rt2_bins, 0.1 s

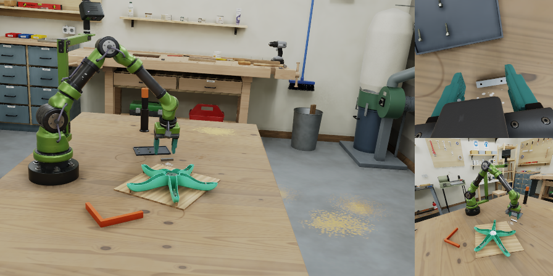R 366 250 41, -8 26 -96, 95 31 0, 62. Camera 527 -1404 626, 1 95 -30, 100 2 7

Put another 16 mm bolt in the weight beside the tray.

0 117 137 131 142 132 127 196
